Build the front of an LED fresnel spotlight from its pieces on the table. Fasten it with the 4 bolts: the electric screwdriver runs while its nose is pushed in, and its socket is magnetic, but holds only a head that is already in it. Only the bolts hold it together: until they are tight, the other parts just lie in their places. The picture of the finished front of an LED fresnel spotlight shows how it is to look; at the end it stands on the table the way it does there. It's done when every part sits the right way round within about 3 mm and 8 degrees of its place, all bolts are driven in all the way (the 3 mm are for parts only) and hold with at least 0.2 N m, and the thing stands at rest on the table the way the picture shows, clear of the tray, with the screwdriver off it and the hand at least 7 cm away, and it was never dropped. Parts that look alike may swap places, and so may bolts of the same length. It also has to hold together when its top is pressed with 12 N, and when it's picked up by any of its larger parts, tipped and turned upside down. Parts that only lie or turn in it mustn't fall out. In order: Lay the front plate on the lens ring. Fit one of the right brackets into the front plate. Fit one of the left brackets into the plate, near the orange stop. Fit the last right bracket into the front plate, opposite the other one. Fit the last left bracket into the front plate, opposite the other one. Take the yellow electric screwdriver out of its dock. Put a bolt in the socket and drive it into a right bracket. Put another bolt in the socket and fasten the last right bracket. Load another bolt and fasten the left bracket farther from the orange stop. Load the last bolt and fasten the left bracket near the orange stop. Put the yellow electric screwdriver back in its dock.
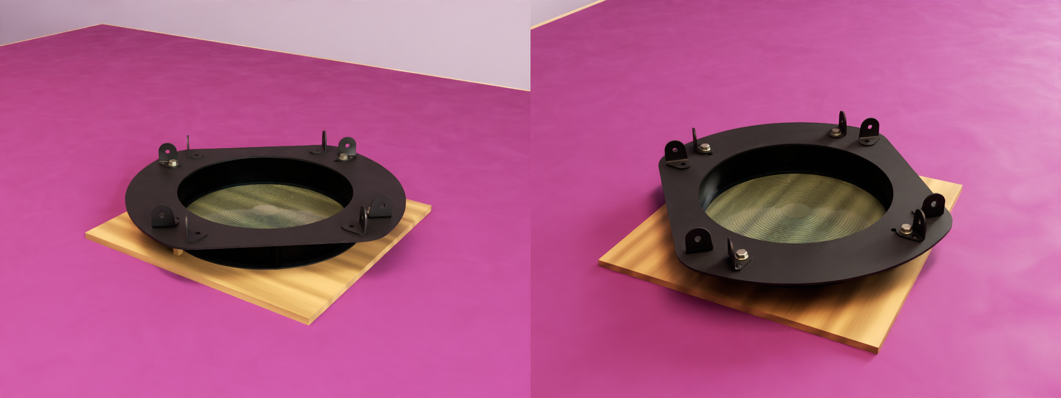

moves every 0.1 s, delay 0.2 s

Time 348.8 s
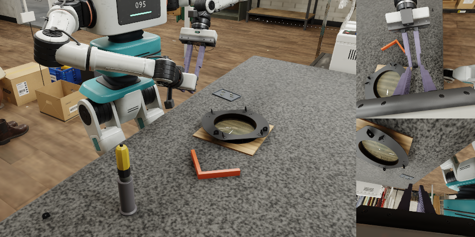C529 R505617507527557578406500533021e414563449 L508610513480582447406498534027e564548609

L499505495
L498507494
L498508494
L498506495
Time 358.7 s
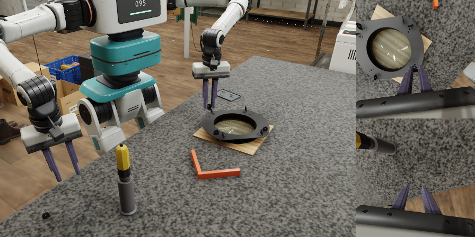C529 R419640409503599511413508452038e368557456 L527642517500600501401500485018e559552581

R482512481494495502500
R488508488496497501500
R494503494
hold
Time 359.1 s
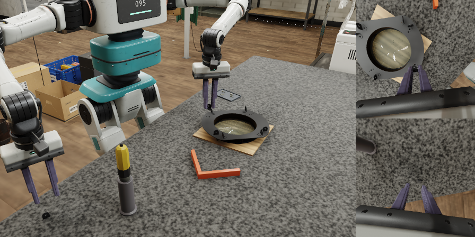C529 R409646399500600501418500443038e368559456 L527642517500600501401500485018e559552581

hold
hold
hold
hold
hold
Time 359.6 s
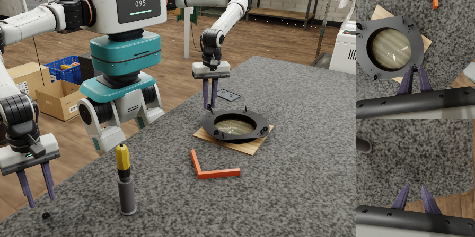C529 R408647398500600500418500443038e368559456 L527642517500600501401500485018e559552581

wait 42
L500502500500500499500
L500506500499500498500
L499511500498501498500
L500514500498501497500
L500513500499501497500
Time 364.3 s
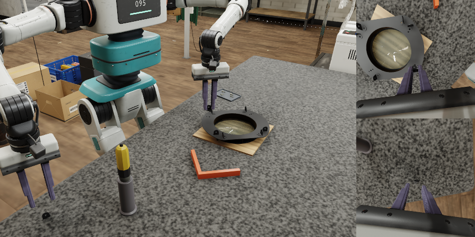C529 R408647398500600500418500443038e368559456 L526644518502600500401502486018e558553580

L499510501
L499507501
L500505500499500500500
L500503500
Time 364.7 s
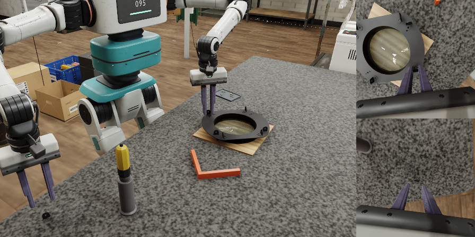C529 R408647398500600500418500443038e368559456 L526649518505600499401504486018e558555579

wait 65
L500500500500500500507
hold
hold
hold
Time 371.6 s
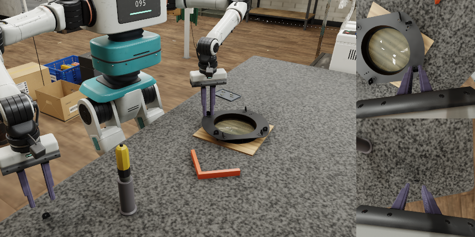C529 R408647398500600500418500443038e368559456 L526650518505600498401504486018e558556580

hold
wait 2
L500499500
L500496500
L500491500
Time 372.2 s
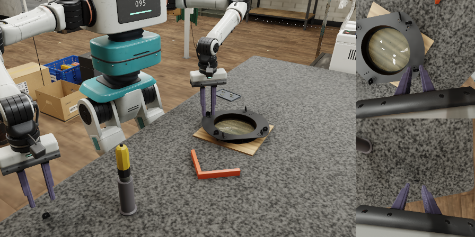C529 R408647398500600500418500443038e368559456 L526650518505600498401504486025e558556580

L501487500
L502483500
L501481500
L500483500
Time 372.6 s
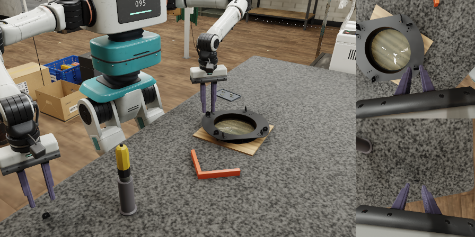C529 R408647398500600500418500443038e368559456 L527644518505600498401504486025e559553581

L500488501
L500494501
hold
hold
